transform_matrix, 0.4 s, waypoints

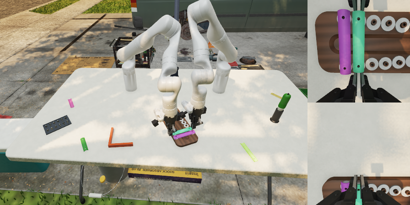R 529 -23 43, -2 3 -100, -91 -41 0, 6. L 469 108 42, 2 -3 -100, -91 -41 0, 7. Camera 1209 -29 790, -78 -9 -62, -9 100 -3
right matrix: 0.407 -0.913 -0.015 0.529 -0.913 -0.407 0.031 -0.023 -0.035 0.001 -0.999 0.043; gripper: 0.006
left matrix: 0.413 -0.911 0.016 0.469 -0.910 -0.413 -0.030 0.108 0.034 -0.002 -0.999 0.042; gripper: 0.007

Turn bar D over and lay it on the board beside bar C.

right matrix: 0.408 -0.913 -0.017 0.531 -0.912 -0.408 0.037 -0.027 -0.041 0.001 -0.999 0.044; gripper: 0.008
left matrix: 0.411 -0.911 0.019 0.467 -0.911 -0.411 -0.035 0.113 0.039 -0.003 -0.999 0.043; gripper: 0.008
